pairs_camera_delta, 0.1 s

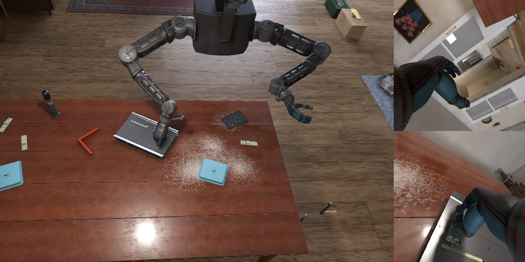R -197 70 1640, -9 63 77, -45 67 -59, 0, tips 18 36 106, 19 54 108, 6 45 63, -10 43 56. L 558 -82 1449, 93 34 -16, 37 -73 58, 75, tips 15 -2 125, 21 -92 126, 4 -92 125, -12 -92 122. Base. Camera 1419, 8 -59 -80

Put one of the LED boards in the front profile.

R: position x=-1 y=+1 z=+2 rotation rx=+0.0 ry=-0.2 rz=+0.0 thumb thumb_x=+1 thumb_y=+4 thumb_z=-2 index index_x=+1 index_y=-5 index_z=-2 middle middle_x=+0 middle_y=+0 middle_z=+0 ring ring_x=+0 ring_y=-1 ring_z=+1 | L: position x=+0 y=+0 z=+0 grip=+1 thumb thumb_x=+0 thumb_y=+0 thumb_z=+0 index index_x=+0 index_y=+0 index_z=+0 middle middle_x=+0 middle_y=+0 middle_z=+0 ring ring_x=+0 ring_y=+0 ring_z=+0
